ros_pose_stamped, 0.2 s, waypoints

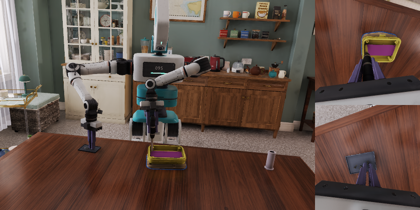R 352 -388 28, 0 0 -100, 57 82 0, 9. L 436 -33 173, 33 6 -94, -18 98 1, 30. Base. Camera 1744 -78 718, -96 5 -29, 4 100 4
right_pose: {position: {x: 0.3517, y: -0.3885, z: 0.0283}, orientation: {x: 0.298, y: 0.955, z: -0.001, w: 0.001}}
right_gripper: {position: 0.0087}
left_pose: {position: {x: 0.4362, y: -0.0327, z: 0.1734}, orientation: {x: -0.087, y: 0.982, z: 0.018, w: 0.170}}
left_gripper: {position: 0.0297}
base: {forward: 0.0000, left: 0.0000, turn_left: 0.000}

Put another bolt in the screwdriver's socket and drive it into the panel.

right_pose: {position: {x: 0.3517, y: -0.3900, z: 0.0143}, orientation: {x: 0.298, y: 0.955, z: -0.001, w: 0.003}}
right_gripper: {position: 0.0088}
left_pose: {position: {x: 0.4362, y: -0.0328, z: 0.1695}, orientation: {x: -0.090, y: 0.981, z: 0.019, w: 0.171}}
left_gripper: {position: 0.0000}
